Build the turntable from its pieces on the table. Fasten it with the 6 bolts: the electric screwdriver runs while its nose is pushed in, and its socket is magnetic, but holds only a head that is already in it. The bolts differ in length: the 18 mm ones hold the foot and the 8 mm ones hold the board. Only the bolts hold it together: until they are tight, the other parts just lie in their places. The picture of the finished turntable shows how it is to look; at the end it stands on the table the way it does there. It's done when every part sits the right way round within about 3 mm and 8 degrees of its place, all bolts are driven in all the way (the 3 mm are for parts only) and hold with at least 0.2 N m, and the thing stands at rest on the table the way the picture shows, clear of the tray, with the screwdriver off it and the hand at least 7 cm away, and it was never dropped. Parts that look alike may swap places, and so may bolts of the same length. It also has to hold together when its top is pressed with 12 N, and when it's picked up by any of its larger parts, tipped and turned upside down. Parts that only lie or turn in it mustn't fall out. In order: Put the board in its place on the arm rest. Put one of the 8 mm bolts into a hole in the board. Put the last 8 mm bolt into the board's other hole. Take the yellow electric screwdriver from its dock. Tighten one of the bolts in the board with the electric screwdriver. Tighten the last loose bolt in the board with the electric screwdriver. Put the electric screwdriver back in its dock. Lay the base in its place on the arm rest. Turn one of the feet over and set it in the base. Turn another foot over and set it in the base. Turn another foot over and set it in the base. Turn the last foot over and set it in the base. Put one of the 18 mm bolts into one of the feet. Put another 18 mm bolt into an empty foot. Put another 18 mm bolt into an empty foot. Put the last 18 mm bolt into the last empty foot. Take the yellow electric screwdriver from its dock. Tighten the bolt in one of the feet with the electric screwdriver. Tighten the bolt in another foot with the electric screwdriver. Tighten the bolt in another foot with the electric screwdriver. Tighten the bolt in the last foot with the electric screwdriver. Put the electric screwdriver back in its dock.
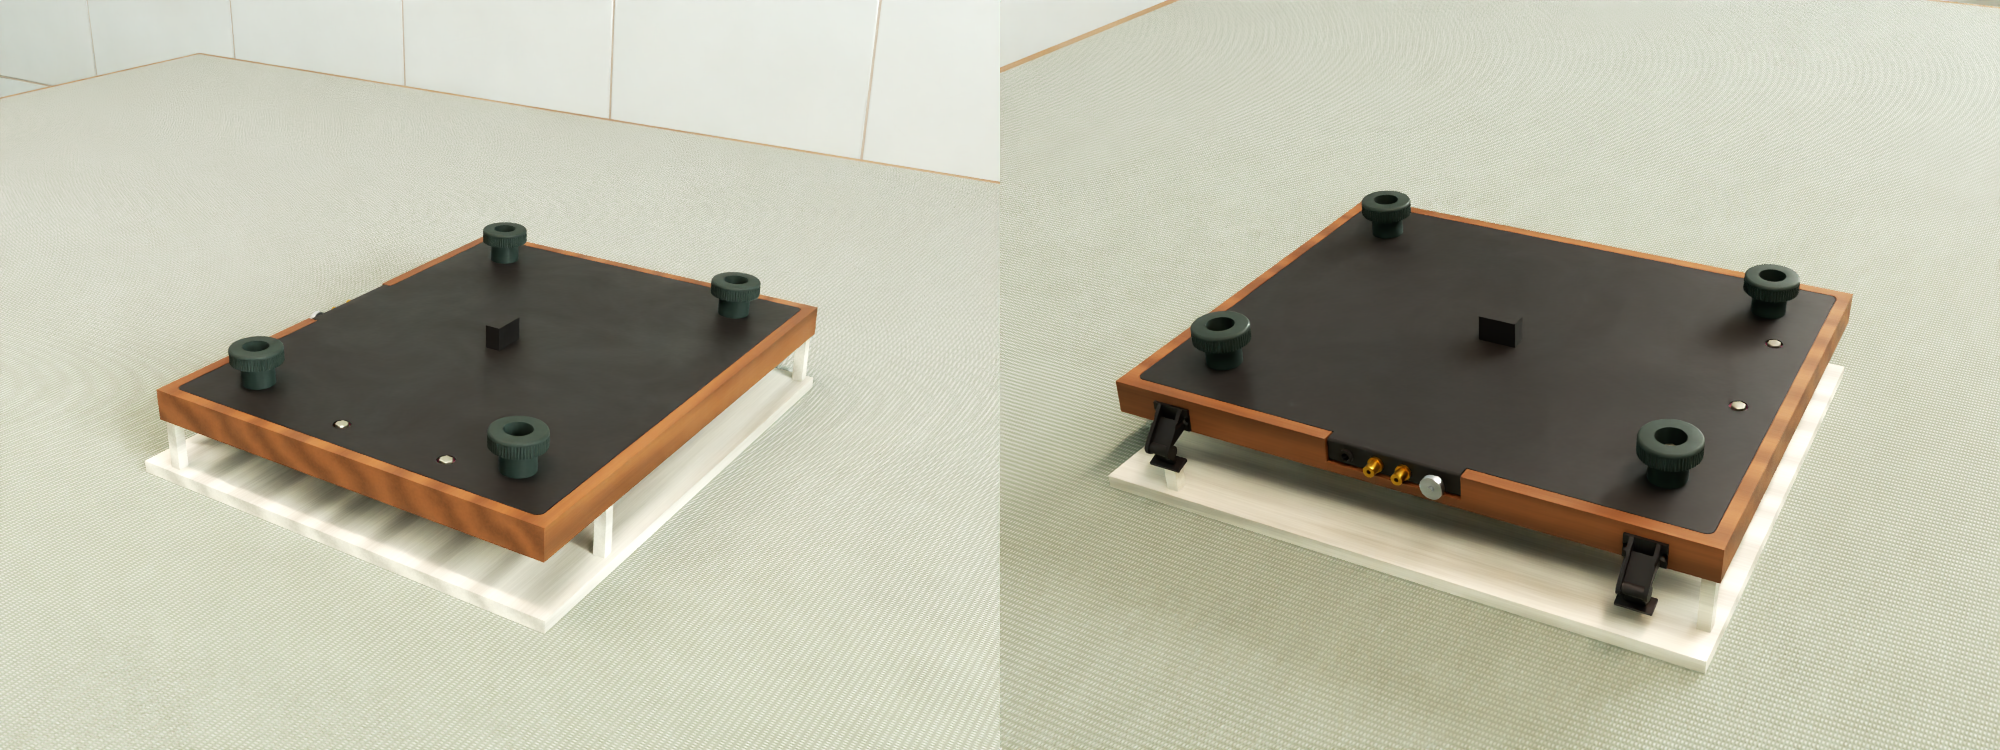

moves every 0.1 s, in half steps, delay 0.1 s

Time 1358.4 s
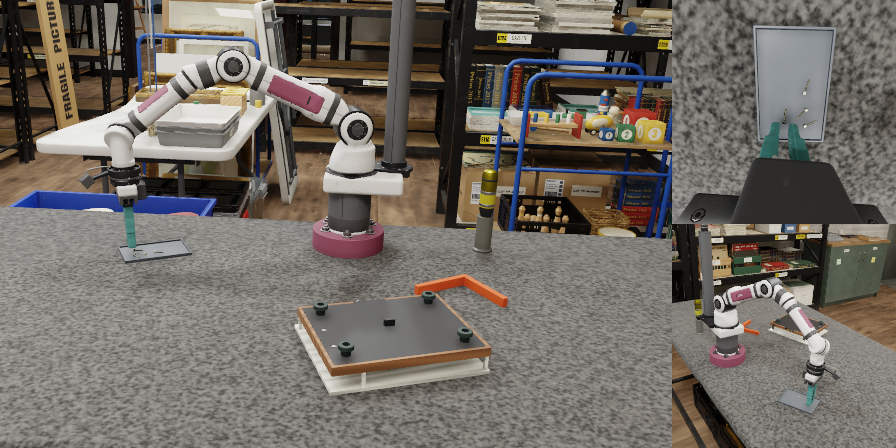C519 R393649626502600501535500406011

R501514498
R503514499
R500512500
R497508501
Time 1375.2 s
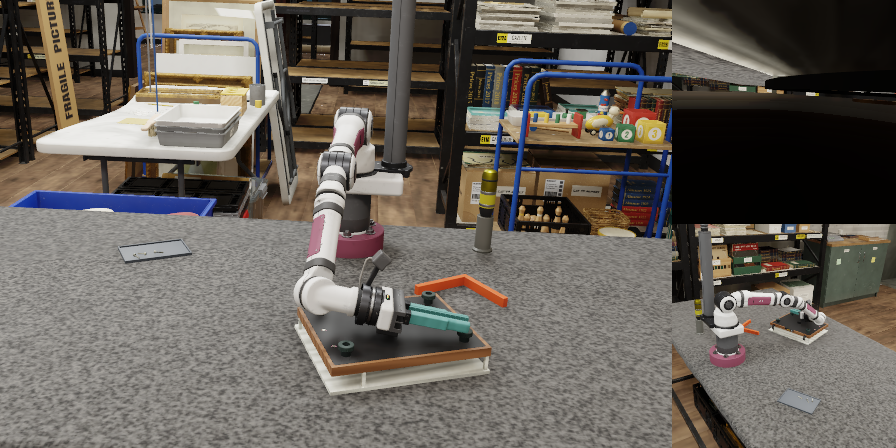C519 R560635512599515496505496600011

R478474500
R467474502
R467476502
R474484501
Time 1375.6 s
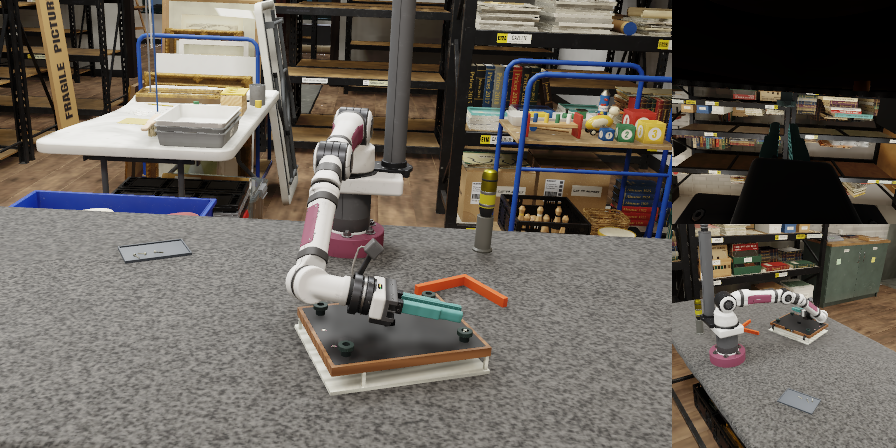C519 R555630512599515495505496600011

R487492499
R497498501
hold
hold
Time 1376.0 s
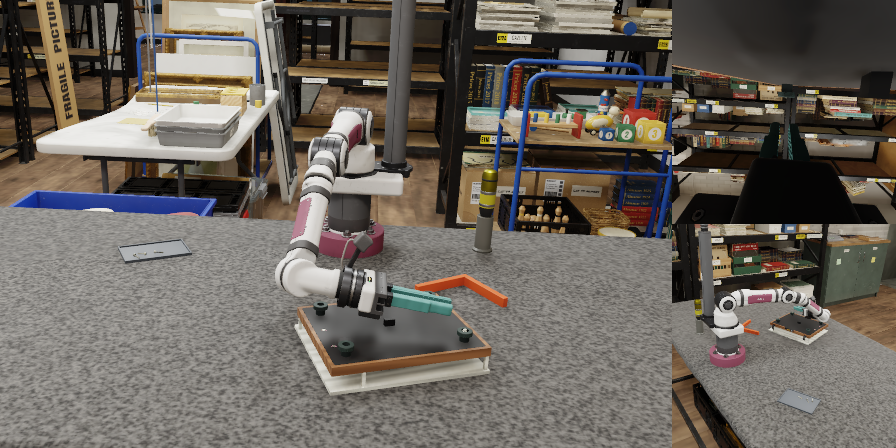C519 R552628513599515496505496600011

hold
hold
hold
hold
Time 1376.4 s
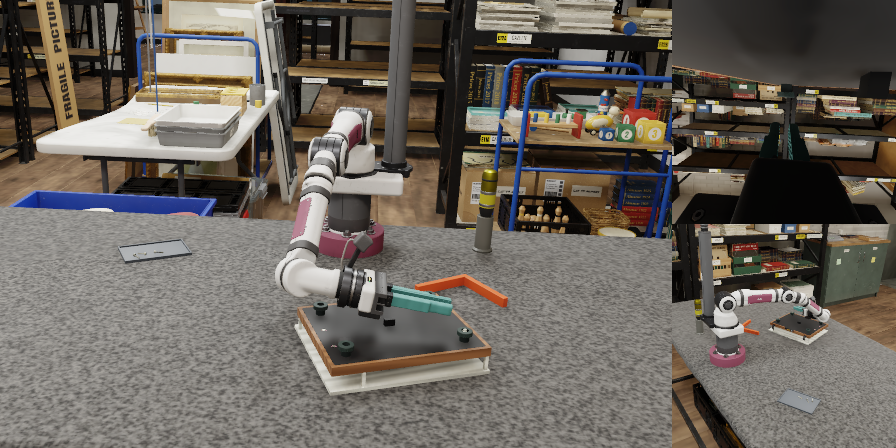C519 R552628513599515496505496600011

hold
hold
hold
hold
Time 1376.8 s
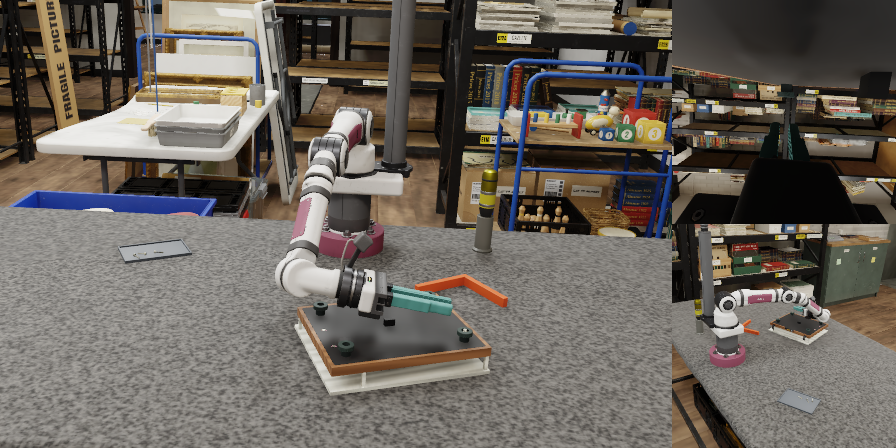C519 R552628513599515496505496600011

hold
hold
hold
hold
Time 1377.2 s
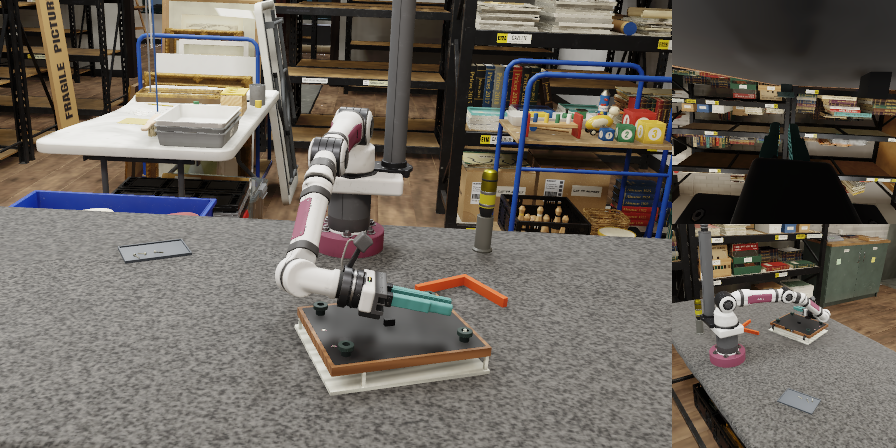C519 R552628513599515496505496600011

hold
hold
hold
hold
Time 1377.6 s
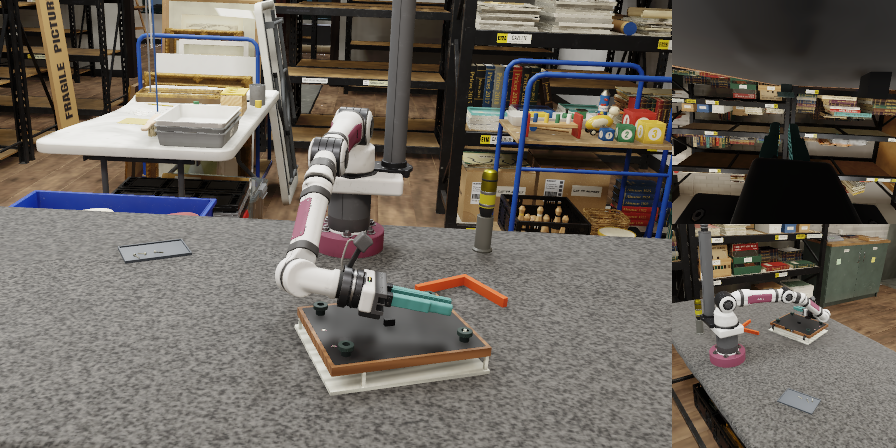C519 R552628513599515496505496600011

hold
hold
hold
hold
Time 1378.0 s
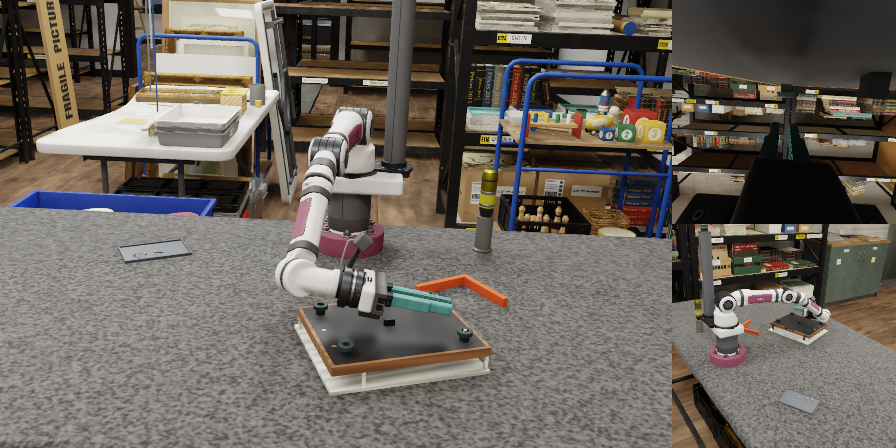C519 R552628513599515496505496600011

hold
hold
hold
hold
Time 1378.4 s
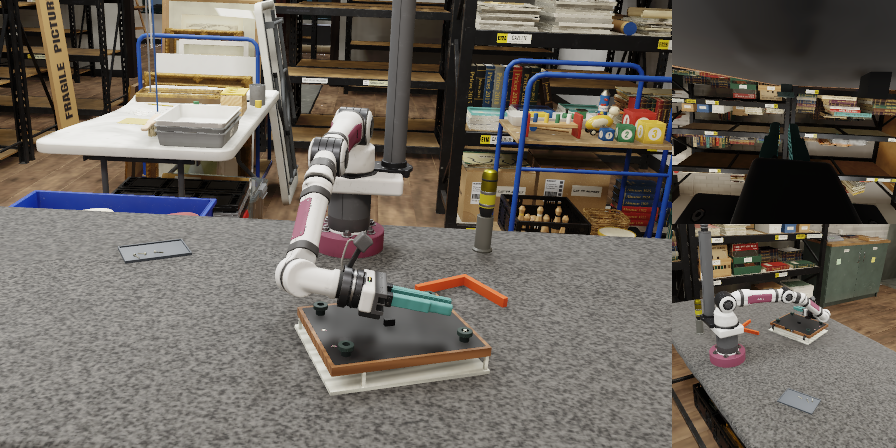C519 R552628513599515496505496600011

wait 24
R495498502
R482498514500500506500
R463498531498500512500
R442496546498500516500
R429496558499498521500
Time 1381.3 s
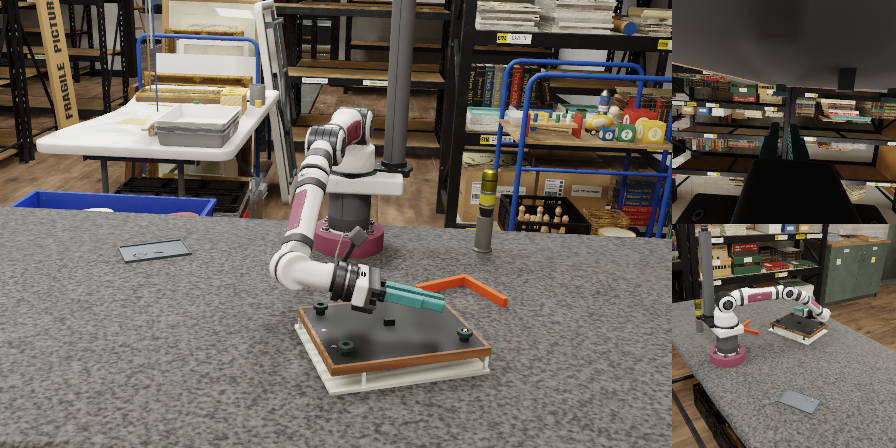C519 R548627516598519495506497600011

R423496563498496523500
R423498563500496523500
R422498565499496525500
R419498566499496525500
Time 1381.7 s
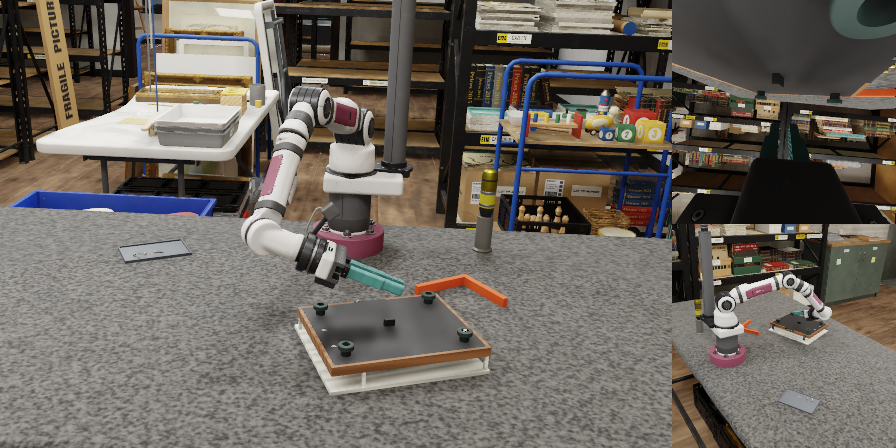C519 R531627529594534494506499600011

R421498566500496523500
R424500565500494523500
R424502565499494525500
R423502563500496523500
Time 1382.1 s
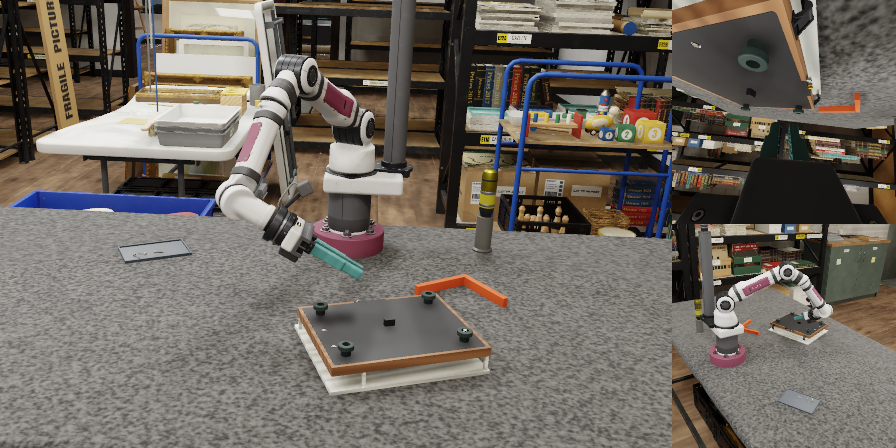C519 R514626542587550495505502600011

R430504555500496522500
R437506549501496520500
R437506547501496520500
R435506548501496520500
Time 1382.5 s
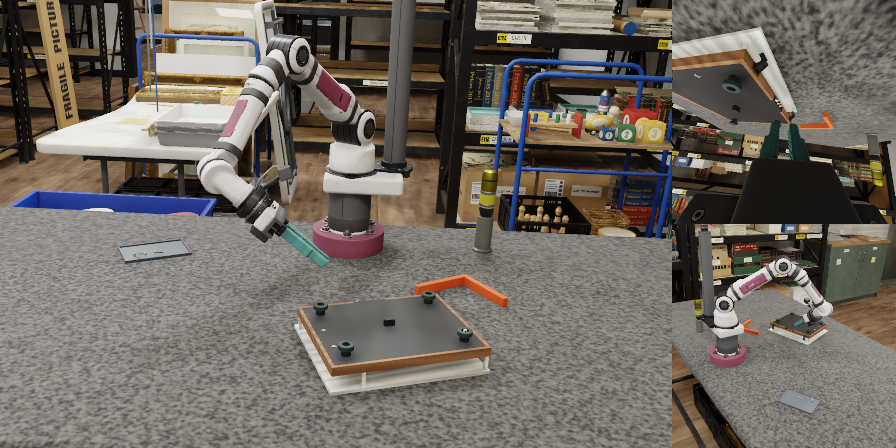C519 R498627554578562495503504600011

R430506555500496522500
R424508559500496523500
R423510561500496523500
R423510563500496523500
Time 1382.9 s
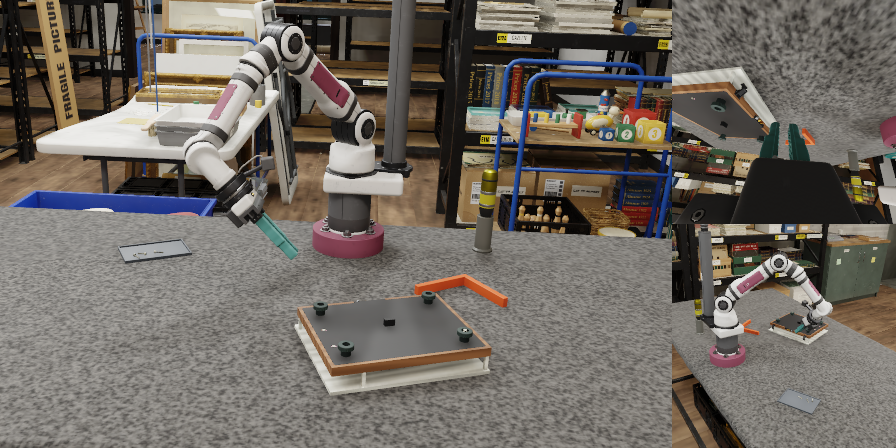C519 R482628566568574496501505600011

R421510566501496526500
R421510566501496526500
R420512564502496524500
R418514563502496524500
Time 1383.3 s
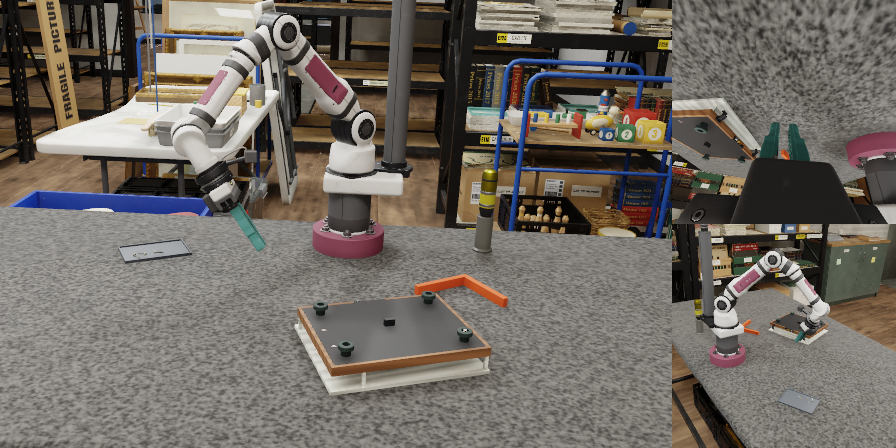C519 R465630579554584496497506600011

R418514563502496524500
R420514564502496524500
R418516563503496527500
R418516563503496527500
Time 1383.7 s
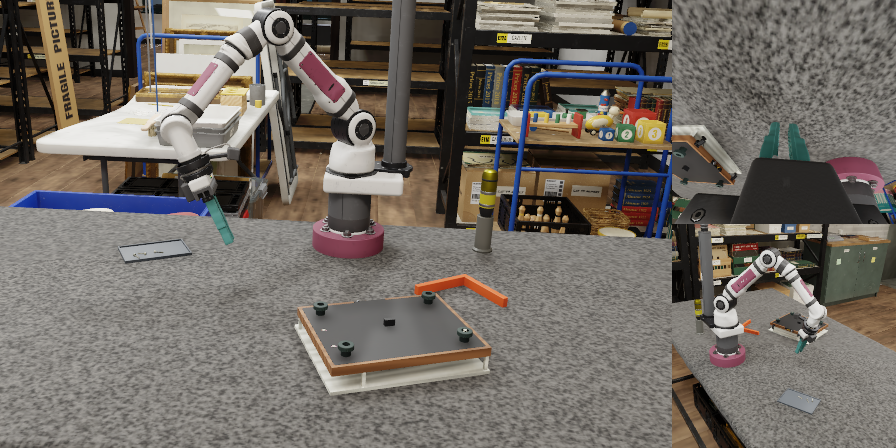C519 R447632593540592497494506600011

R418516563501496526500
R421516562502496524500
R422518560503496525500
R419520561503496527500
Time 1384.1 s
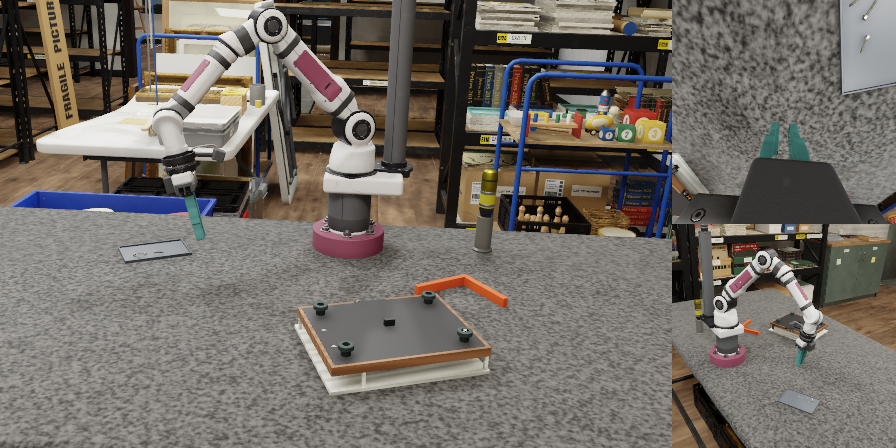C519 R430635606523597498491505599011

R418520563501496526500
R422522565502496524500
R432530555503498520500
R445538543504498519500
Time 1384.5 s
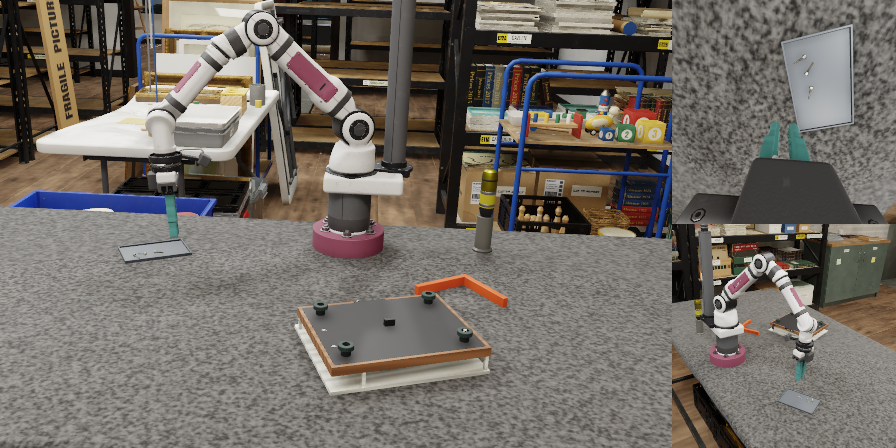C519 R413640619507600498487503599011

R469542525
R488538510502500507500
R497522503
hold
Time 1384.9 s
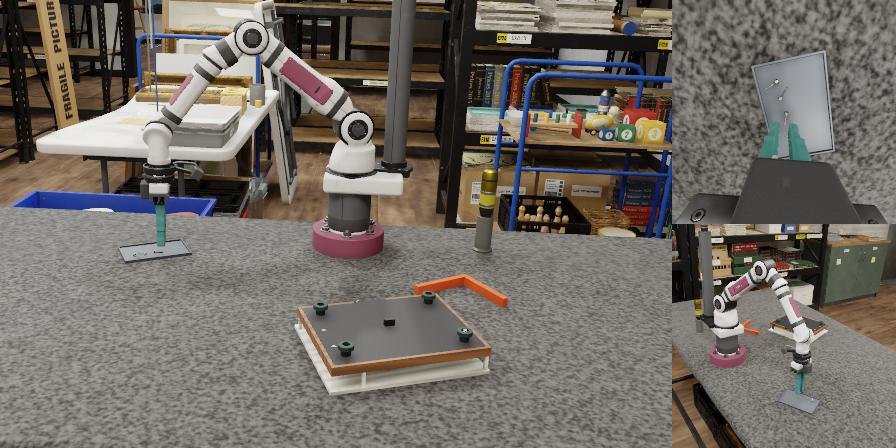C519 R405648625499600500486500599011

hold
hold
hold
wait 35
R500504500500498500500
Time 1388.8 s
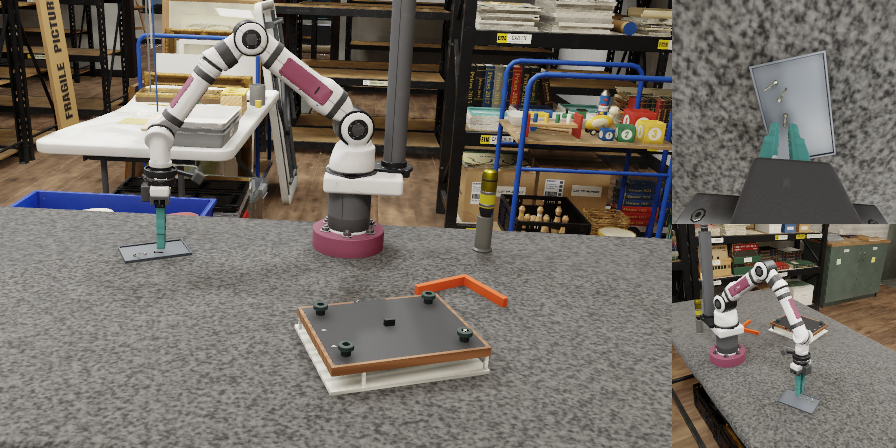C519 R405648625498600500486500599011

R499510502
R497512501500498500500
R498512499
R500510500
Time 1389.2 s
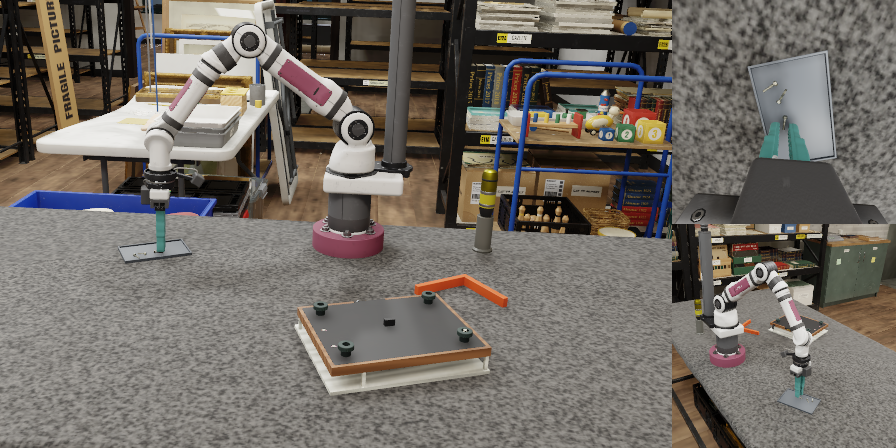C519 R405650625498600500485500599011

R500508500
R500506500
hold
hold
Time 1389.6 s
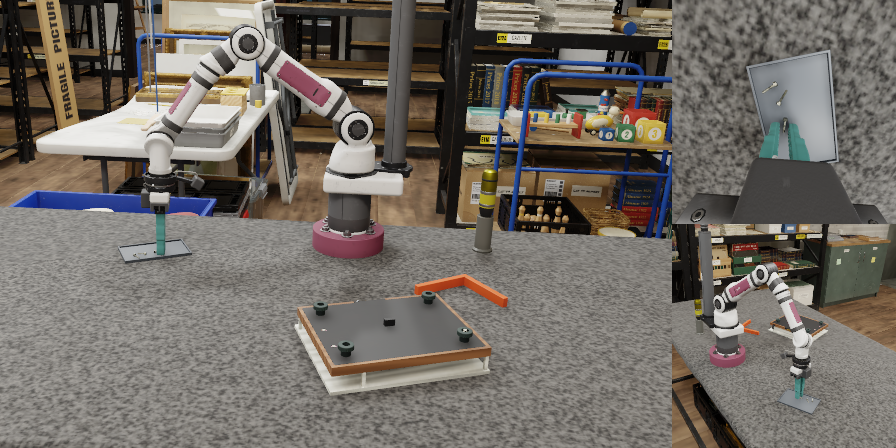C519 R405652625498600500485500599011

R500500500500500500489
hold
hold
hold
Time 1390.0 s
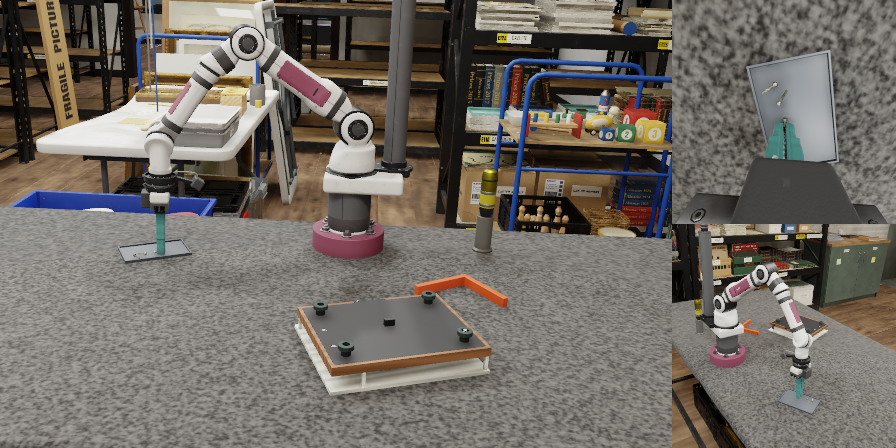C519 R405652625498600500485500599002

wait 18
R502498501
R502488501500498500500
R500480500500494500500
R500486500501484498500
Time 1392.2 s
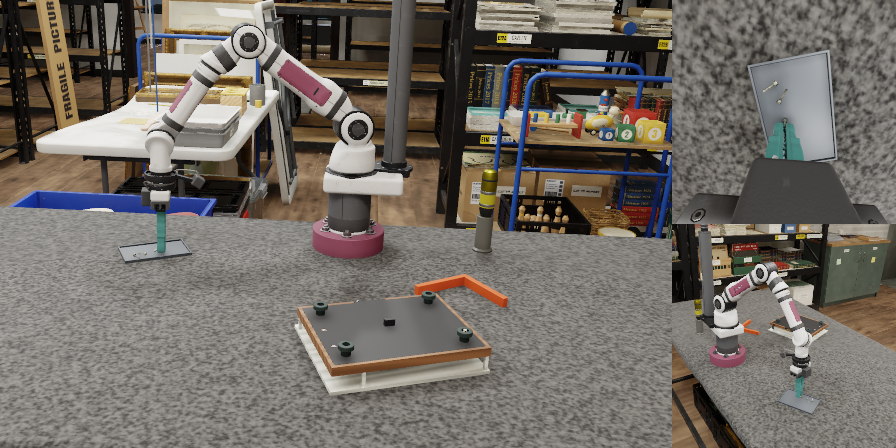C519 R405650625497600500484500599002

R502494501500474500500
R504500500500470500500
R504504500500474500500
R500508500500484500500
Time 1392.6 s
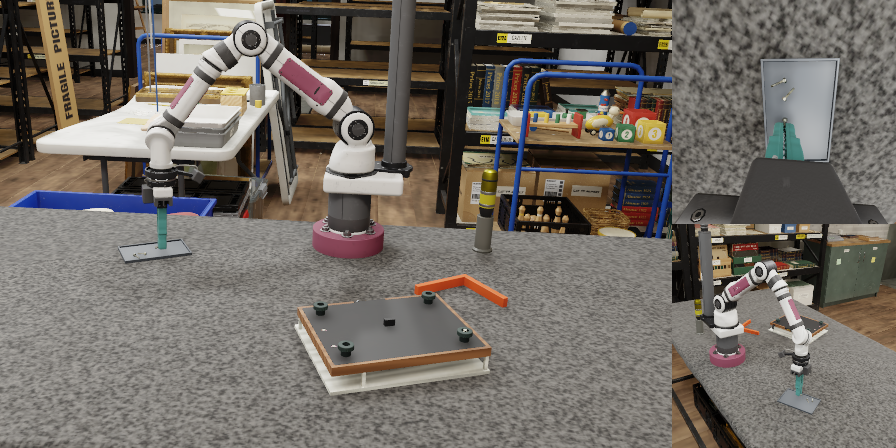C519 R405649625498600500466500594002

R500510500500492500500
R500512500
R500510500
R500506500
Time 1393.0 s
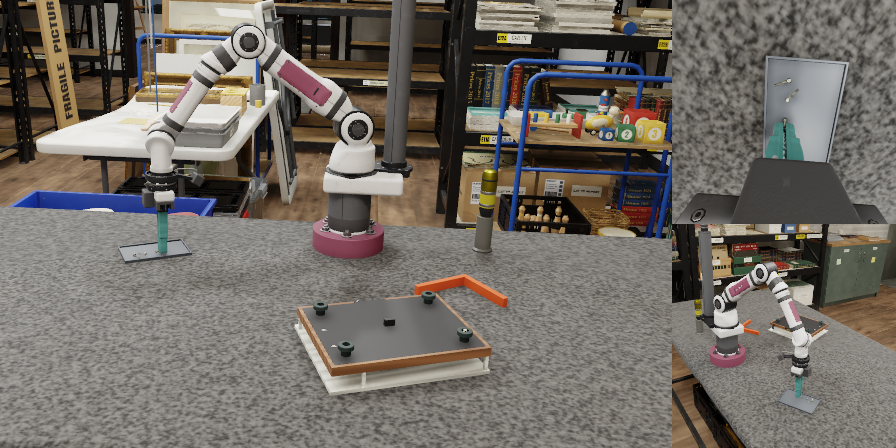C519 R406652625498600500460500592002

R500502500500500500515
R500500500500500500509
hold
hold
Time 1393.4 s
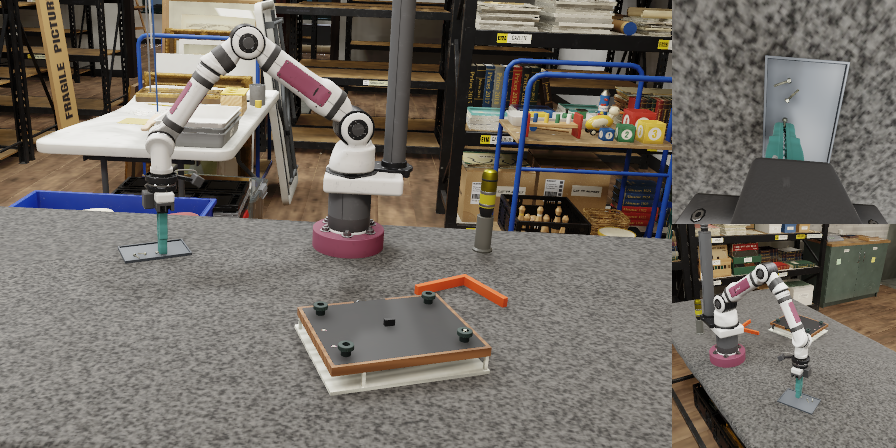C519 R405652625498600500460500592009

R500498500
R500492500
R500486500
R500484500
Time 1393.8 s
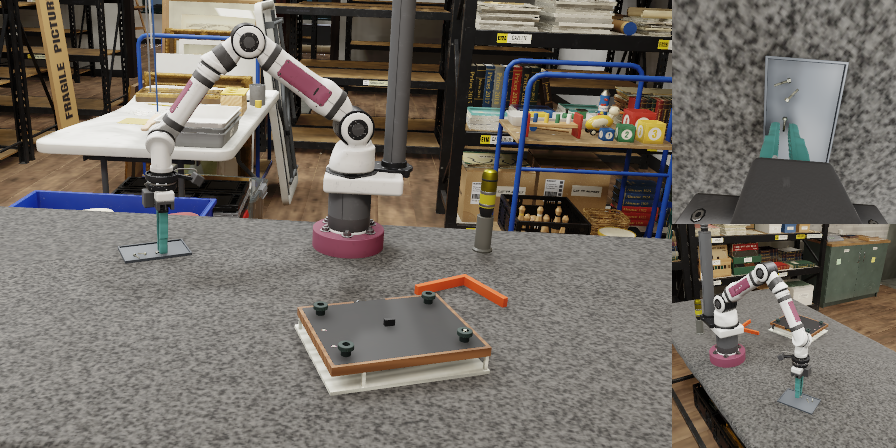C519 R406651625498600500460500592011

R500486500
R500492500
hold
hold
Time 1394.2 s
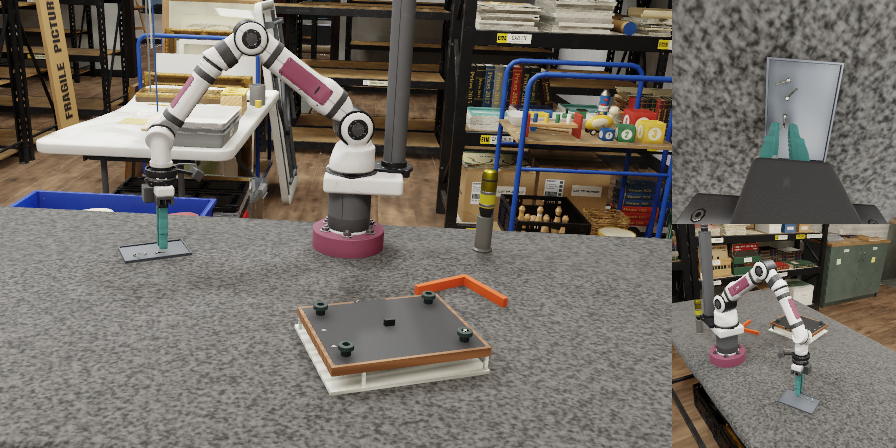C519 R406648625498600500460500592011

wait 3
R500500500500504500500
R494500498500514500500
R491500496500524500500
R488500493500530500500
R486500492500532500500
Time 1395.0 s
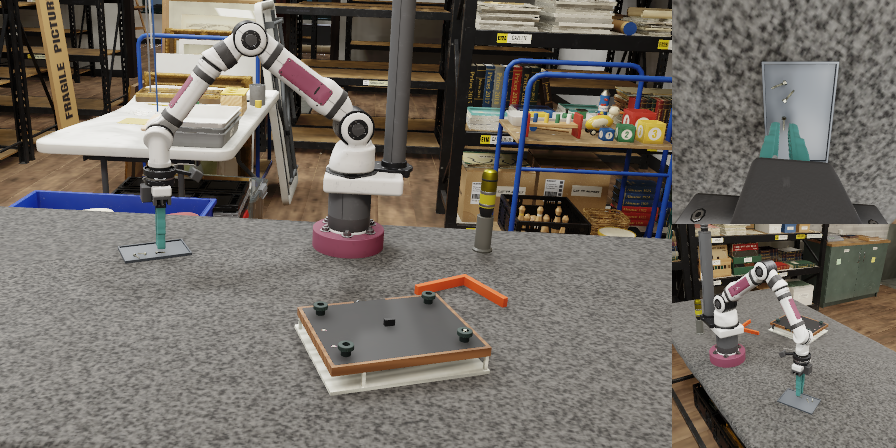C519 R404648625498600500470500595011

R486500492500532500500
R486500492500534500500
R486500492500534500500
R485500494500534500500
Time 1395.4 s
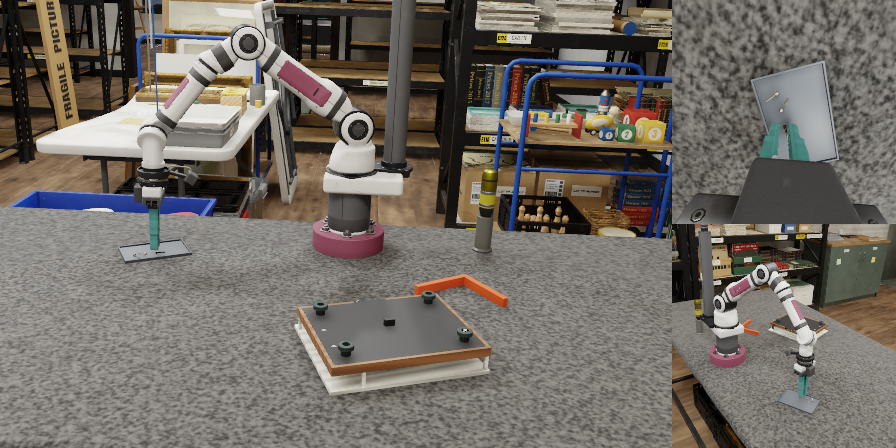C519 R401648624498600500494500600011

R485500494500534500500
R488500493499532502500
R489500494499528502500
R491500496500520500500
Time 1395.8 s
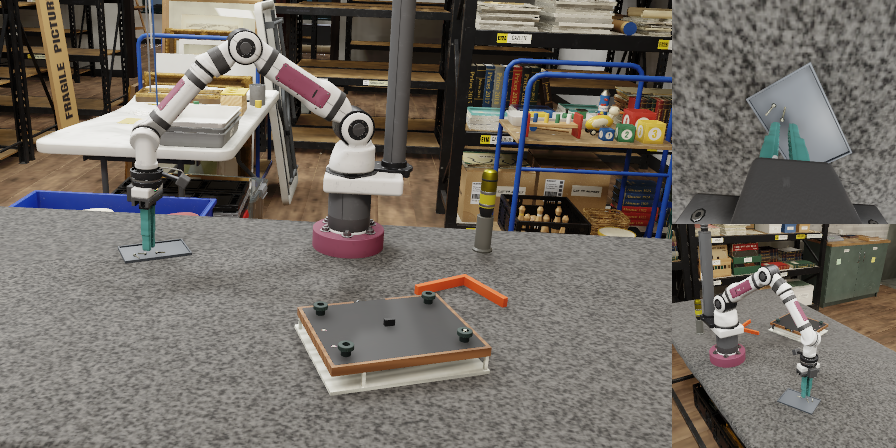C519 R399648623498600501520500598011

R494500498500510500500
hold
hold
hold
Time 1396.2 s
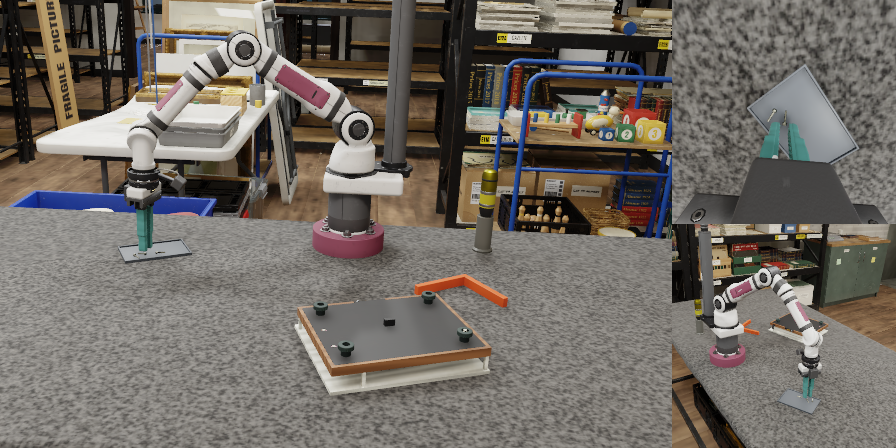C519 R397648622498600501529500596011

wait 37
R500502500500502500500
R500502500500504500500
R500504500
R500504500500502500500
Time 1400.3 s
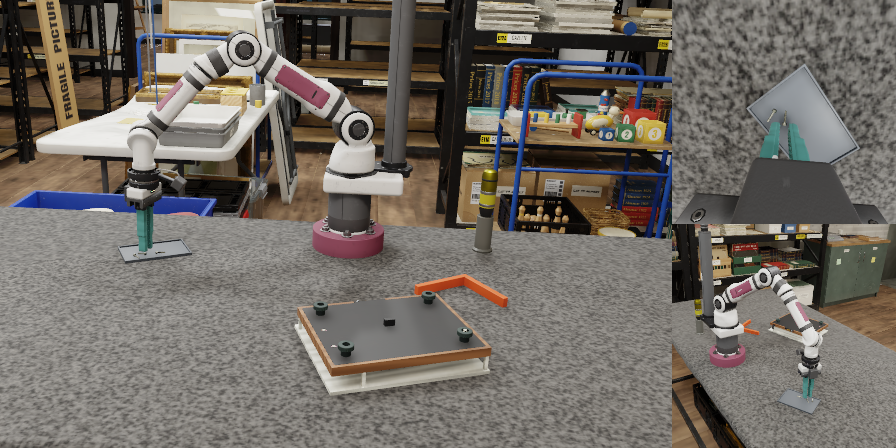C519 R397649622498600501530500595011

R498504499502504501500
R498504499502504501500
R500508500
R500512500
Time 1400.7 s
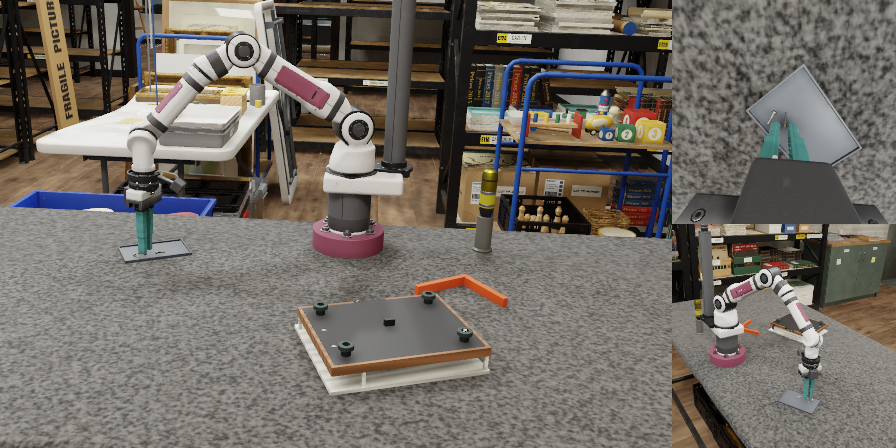C519 R397650622498600501532499595011

R500514500
R502512501
R502506501
R500502500
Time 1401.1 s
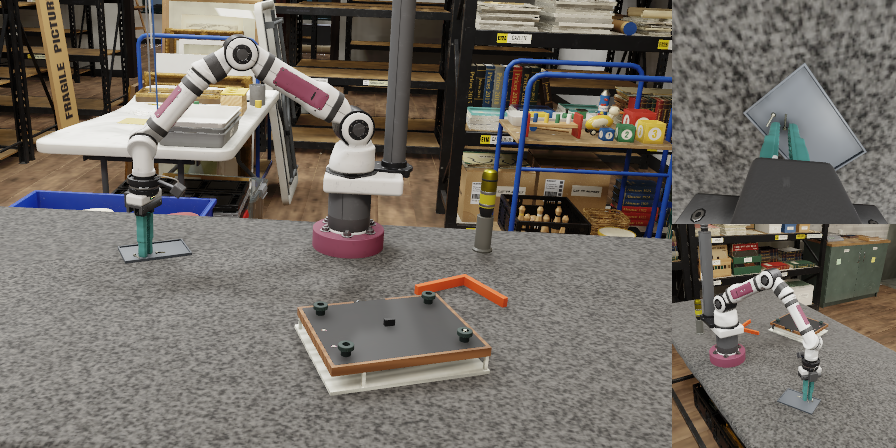C519 R397652622498600501532499595011

R500502500500500500489
hold
hold
hold
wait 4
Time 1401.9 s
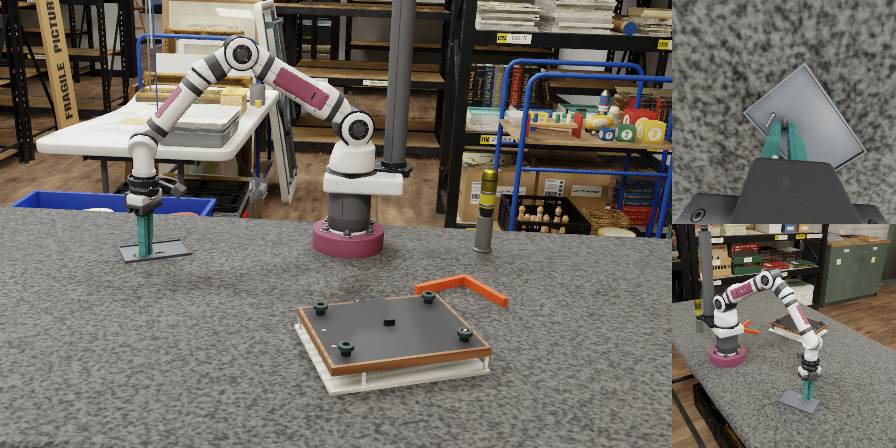C519 R397652622498600501533500595006

hold
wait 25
R502490501
R503470497499502497500
R515456484496502494500
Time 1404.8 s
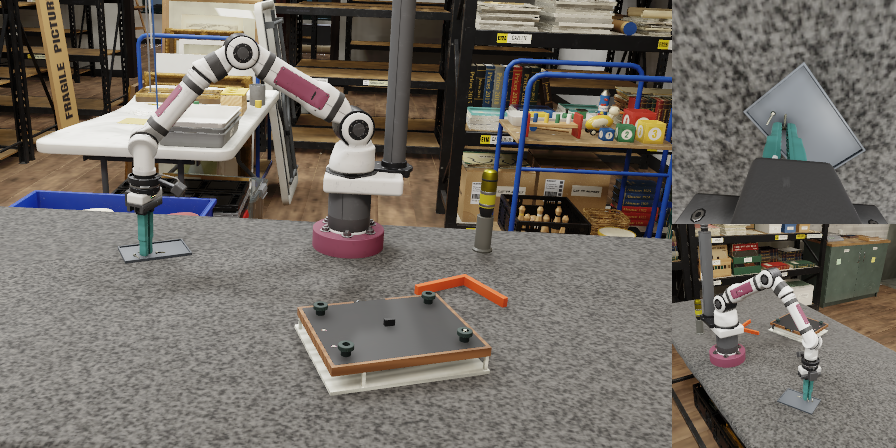C519 R398651622498600501533500594006

R534456462493502489500
R550464442489502483500
R560472431486502480500
R564476426485504477500
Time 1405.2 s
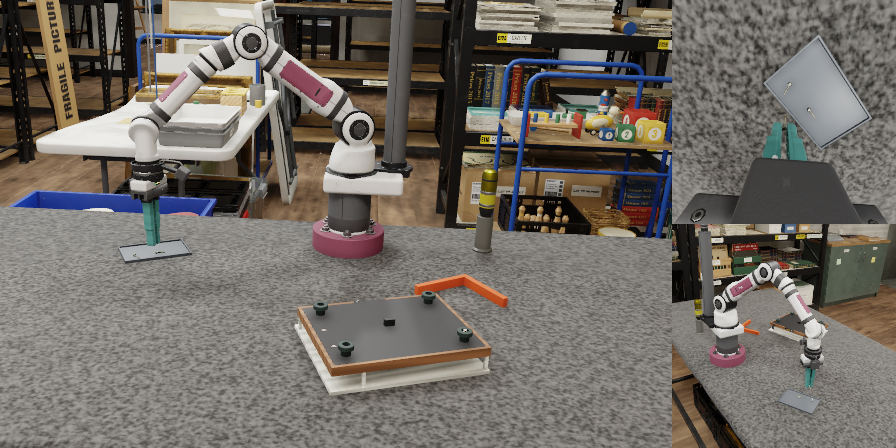C519 R406642613506600496534502594006

R564478422485504477500
R565478420485504477500
R566476422486504475500
R565478424484504475500
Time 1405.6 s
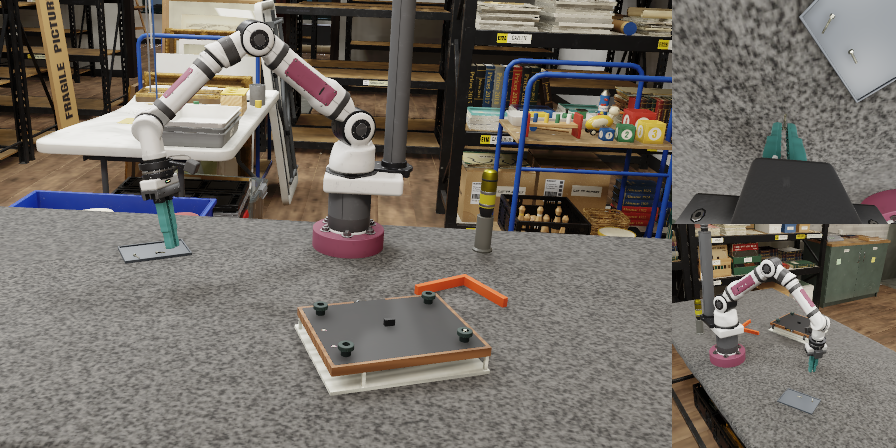C519 R420638597521597486538505592006

R565480424483504477500
R567482425485504477500
R569484426486502475500
R568484423486502475500
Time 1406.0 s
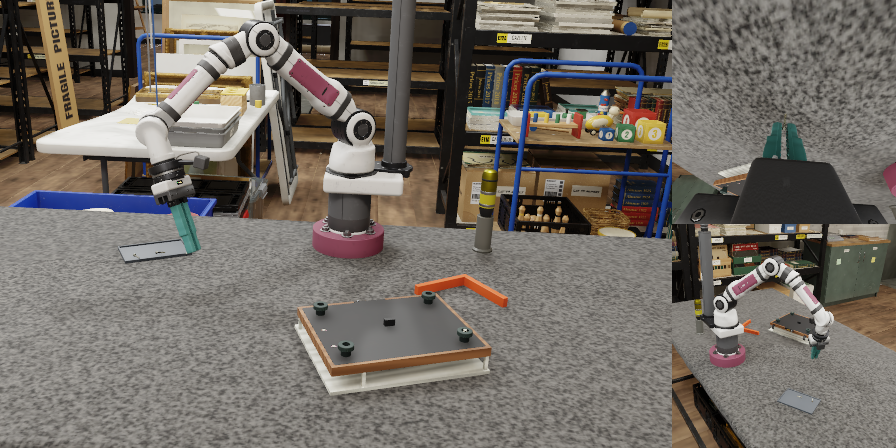C519 R435634581536590476541507591006

R566484422485504477500
R566484422485504477500
R567488425486504475500
R568490423486504475500
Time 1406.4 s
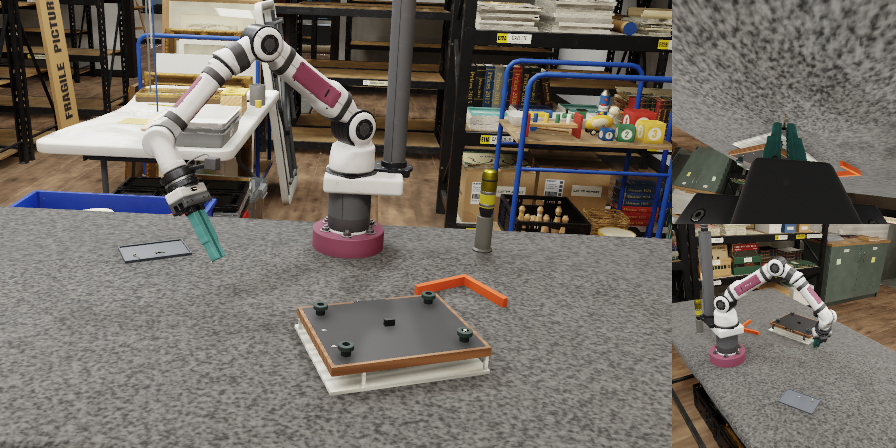C519 R450631564550580468544508589006

R564488422486504475500
R564488422486504475500
R568488423486504475500
R570490424486504475500
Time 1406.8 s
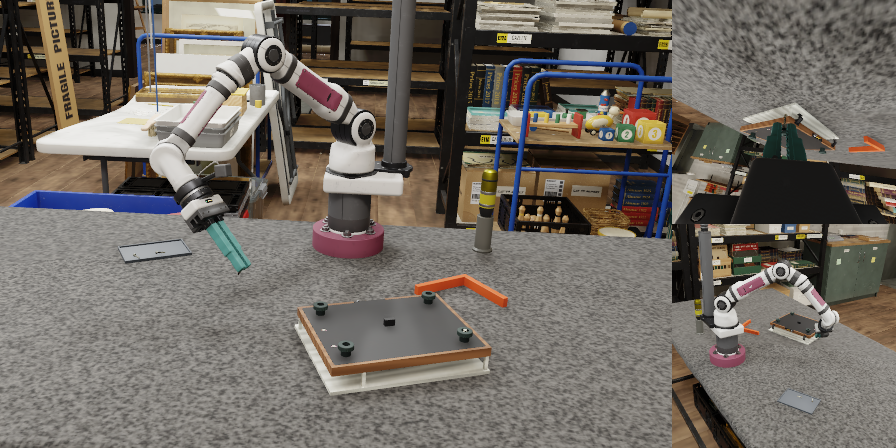C519 R465629547563567460548508588006

R566492422485504477500
R564494422487504478500
R564496422488504476500
R564498422486504475500
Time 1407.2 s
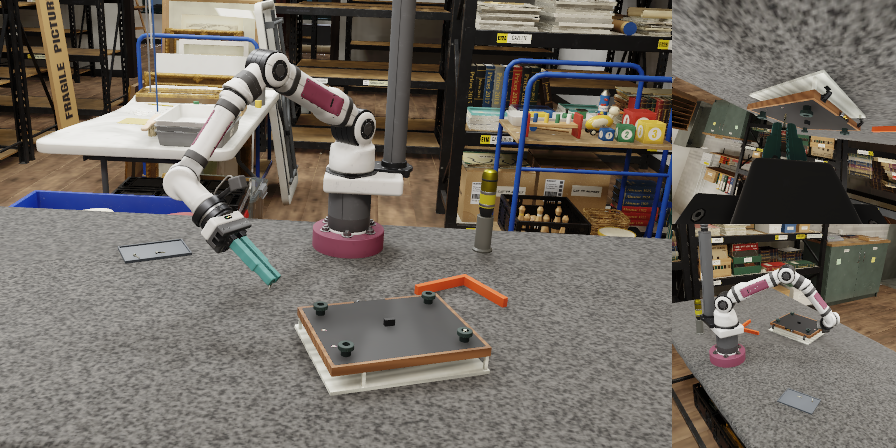C519 R480628531572552454550507586006

R566498422486504475500
R566500422488504476500
R563502423488504476500
R563502423488504476500
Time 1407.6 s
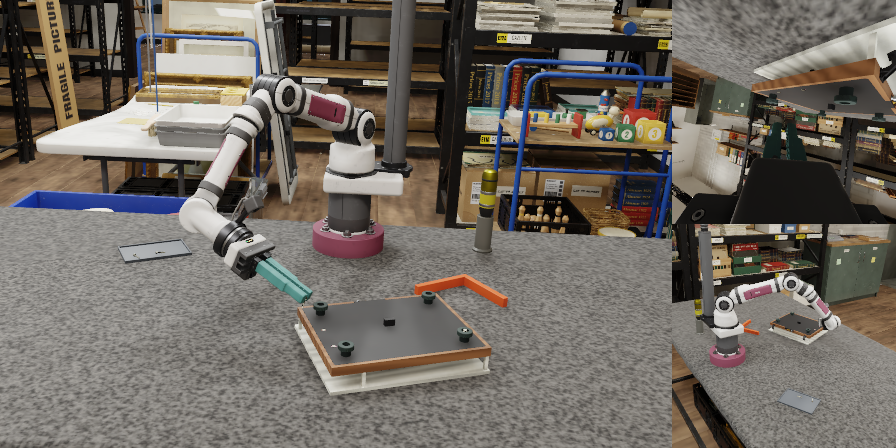C519 R495627514579534449552505585006

R563502423488504476500
R555508433489502479500
R539520453491502484500
R523528472495504490500
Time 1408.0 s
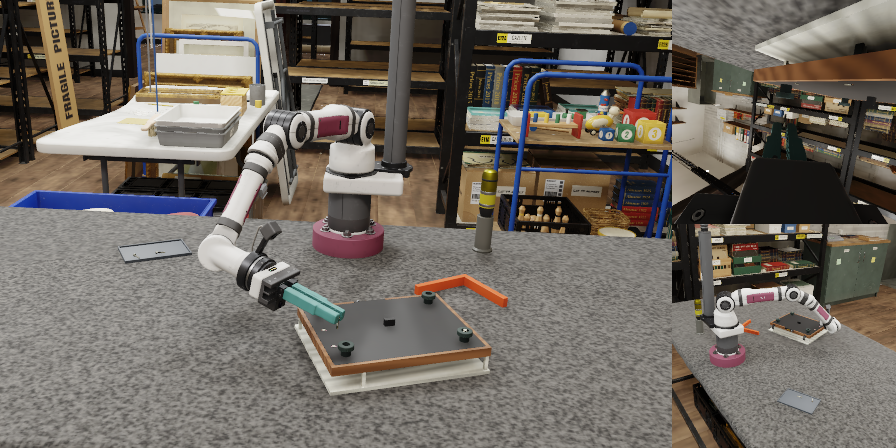C519 R508629499583517448553503585006

R511530487
R503524497
R500512500
hold
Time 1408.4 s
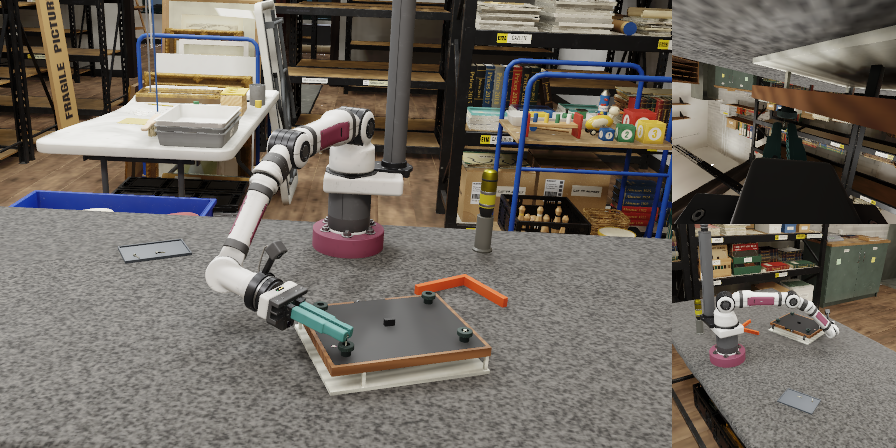C519 R510634497583514446554502584006

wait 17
R500502500499500502500
hold
R502500501501500503500
hold
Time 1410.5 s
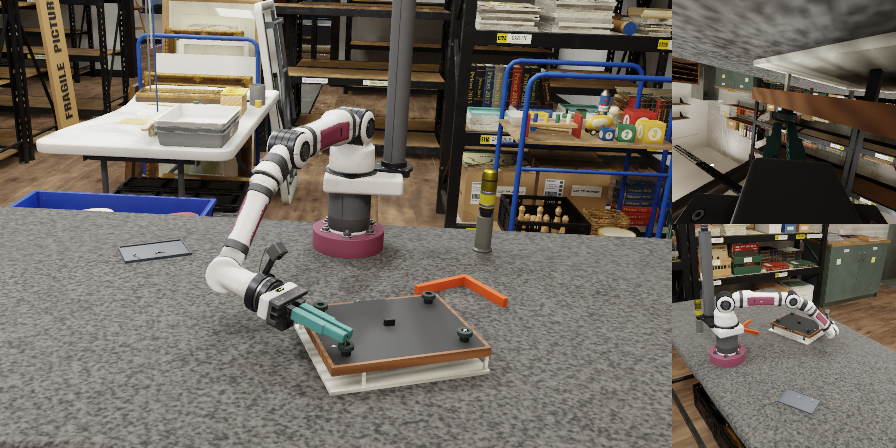C519 R510634497583515446555503584006

R500500500
hold
hold
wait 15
R500500500501500498500
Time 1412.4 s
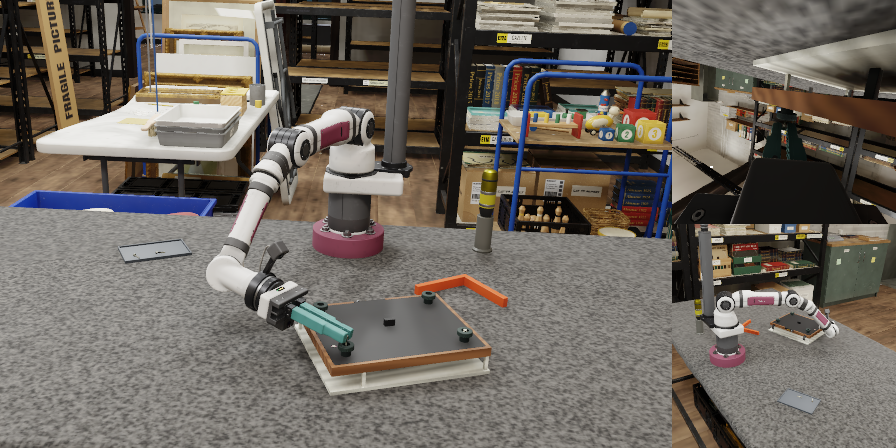C519 R510634497583516446554503584006

hold
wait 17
R499500502
hold
hold
